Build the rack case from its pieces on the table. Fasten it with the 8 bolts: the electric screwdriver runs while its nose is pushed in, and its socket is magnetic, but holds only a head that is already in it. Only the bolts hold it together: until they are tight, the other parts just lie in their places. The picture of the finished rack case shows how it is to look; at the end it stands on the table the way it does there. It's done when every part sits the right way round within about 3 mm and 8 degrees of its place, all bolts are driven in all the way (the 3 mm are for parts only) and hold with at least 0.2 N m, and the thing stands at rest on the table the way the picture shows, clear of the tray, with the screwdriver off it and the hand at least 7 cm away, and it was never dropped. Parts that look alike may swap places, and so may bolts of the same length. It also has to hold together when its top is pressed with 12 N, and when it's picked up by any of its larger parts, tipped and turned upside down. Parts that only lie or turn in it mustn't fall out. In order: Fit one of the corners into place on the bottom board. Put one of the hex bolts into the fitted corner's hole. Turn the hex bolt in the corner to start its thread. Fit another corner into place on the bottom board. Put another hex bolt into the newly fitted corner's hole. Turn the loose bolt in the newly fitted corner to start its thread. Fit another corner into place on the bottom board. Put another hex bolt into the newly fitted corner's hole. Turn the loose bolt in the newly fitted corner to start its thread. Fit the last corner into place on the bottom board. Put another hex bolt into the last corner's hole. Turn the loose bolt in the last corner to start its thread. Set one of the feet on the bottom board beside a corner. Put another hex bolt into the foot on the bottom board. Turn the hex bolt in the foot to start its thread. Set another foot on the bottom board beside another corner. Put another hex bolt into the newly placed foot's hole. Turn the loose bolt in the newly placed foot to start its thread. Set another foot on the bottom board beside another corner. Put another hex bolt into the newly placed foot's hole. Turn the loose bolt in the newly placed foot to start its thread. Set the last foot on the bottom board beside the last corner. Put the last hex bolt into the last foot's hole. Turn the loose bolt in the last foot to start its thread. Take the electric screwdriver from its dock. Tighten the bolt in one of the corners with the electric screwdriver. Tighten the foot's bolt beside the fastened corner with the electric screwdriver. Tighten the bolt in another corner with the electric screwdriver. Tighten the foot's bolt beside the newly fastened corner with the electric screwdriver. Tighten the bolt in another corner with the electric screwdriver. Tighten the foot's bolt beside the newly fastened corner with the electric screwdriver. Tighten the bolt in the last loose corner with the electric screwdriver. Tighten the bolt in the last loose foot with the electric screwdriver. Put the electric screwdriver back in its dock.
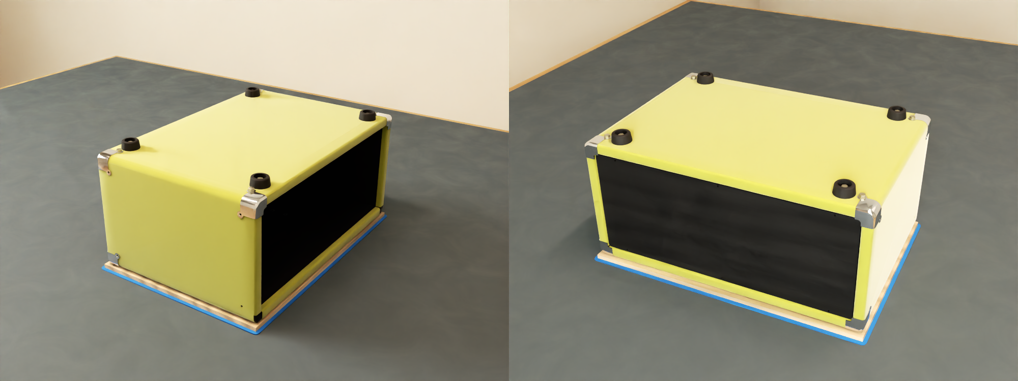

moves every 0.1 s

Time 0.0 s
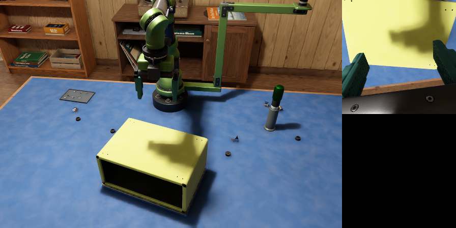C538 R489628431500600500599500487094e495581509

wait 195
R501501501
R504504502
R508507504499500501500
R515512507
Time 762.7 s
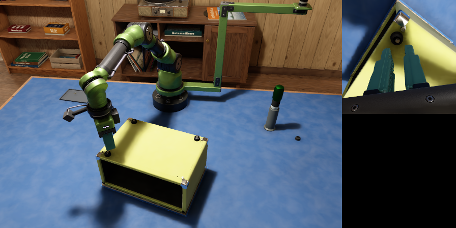C538 R452661415503600505461497592020e473600486

R501496500
hold
R500500500
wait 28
R500500500500500500480
R498503500498499502500
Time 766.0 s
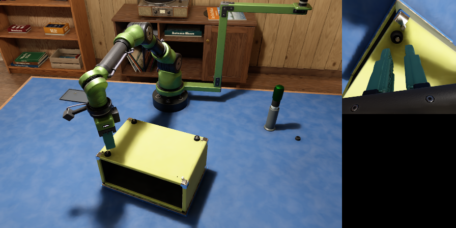C538 R452660415503600505461497592020e473600486

R496506499495499503500
R496507498496499502500
R496508498498499501500
R497508499499498501500
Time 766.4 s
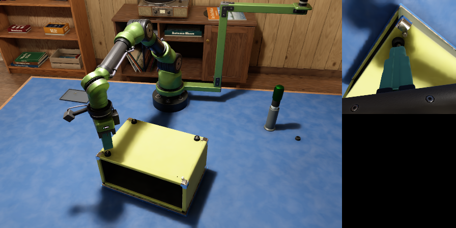C538 R450663415500600500460500591000e473598488

R497508500500498500500
R497507500
R498506500
R500504500
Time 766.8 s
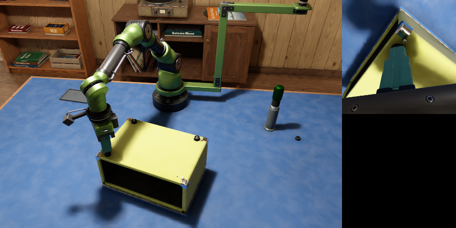C538 R449666415500600500458500591000e472599488

R500503500
R500503500
R500503500
R500503500500515500500
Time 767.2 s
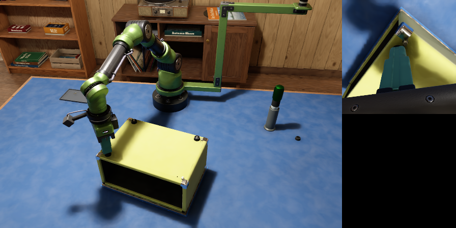C538 R449667415500600500458500591000e472599488

R500503500501536500500
R500503500501548500500
R500503500500551500500
R500503500500552500500
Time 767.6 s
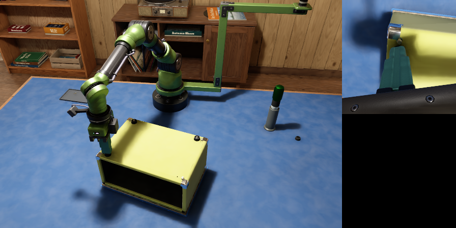C538 R449667414500600500519500598000e475598487

R500503500501552499500
R500503500501552499500
R499503500501552500500
R499503501501551500500
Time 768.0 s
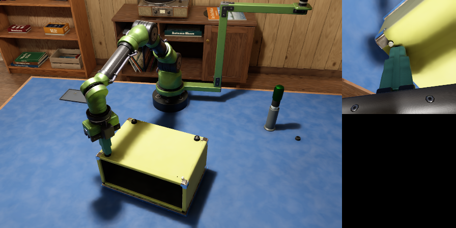C538 R449667414500600500582500557000e478599486

R500503501501551500500
R500503501501552500500
R500503500500552500500
R500503500500552500500
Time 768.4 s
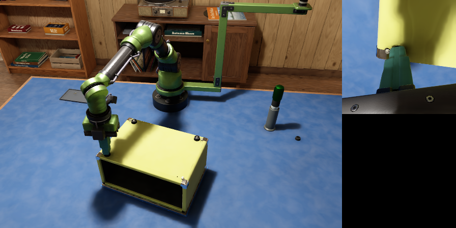C538 R448667414500600500599500484000e481599484

R500503501501552499500
R500503501501552499500
R501503500501551500500
R501503500501551500500
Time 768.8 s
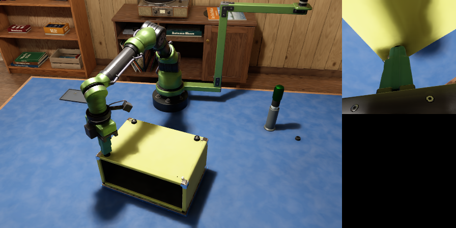C538 R448667414500600500560500420000e485600483

R501503500500552500500
R500503501500552499500e512504494
R500503501500552499500
R500503500501552500500
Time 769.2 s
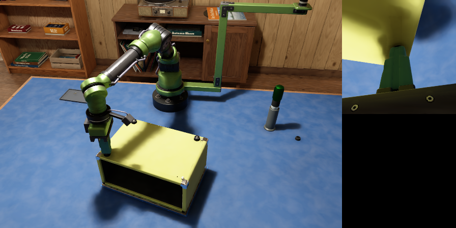C538 R448667414500600499487499401000e489601480

R501503500501552500500
R501503500500551499500
R501503500500551499500
R501503501501552500500
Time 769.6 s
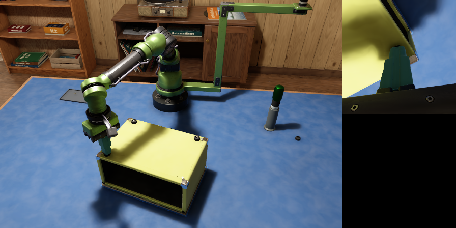C538 R448667414500600499429499430000e493604478

R501503501501552500500
R500503500500552500500
R500503500500552499500
R501503500500551499500
